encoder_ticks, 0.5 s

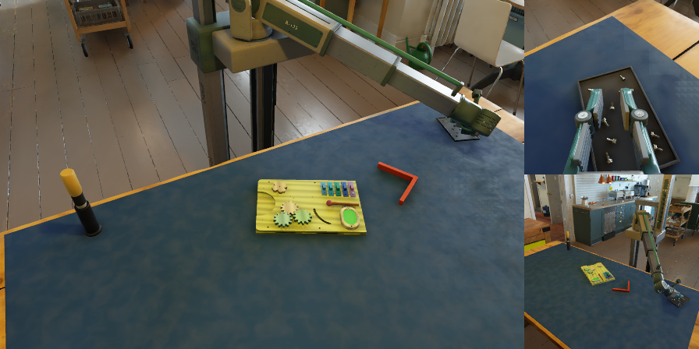R joints -36 72 205 204 54 -96 66, 566 591 40, -69 49 -53, 58 81 -1, 22. Torso joints 693. Base. Camera 1313 -603 872, -66 33 -67, 45 89 0
1644,2871,205,204,2657,957,2793,22,693,0,0,2048

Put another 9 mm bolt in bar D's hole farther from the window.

1645,2865,204,204,2665,969,2788,22,693,0,0,2048
